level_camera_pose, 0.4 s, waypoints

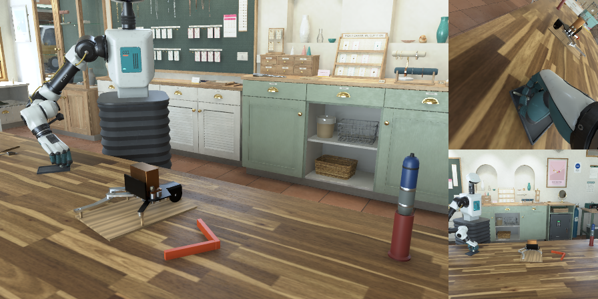R -619 474 1443, 1 99 12, 86 5 -51, 0, tips 18 39 105, 19 55 106, 7 44 65, -10 41 58, -21 40 53. Base. Camera 474, 0 27 96, 100 0 0
R345618611501599512586505449000t500500500i500500500m500500500r500500500l500500500 B500500500

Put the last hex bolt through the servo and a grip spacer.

R345617611t500501500i500498500r500501500
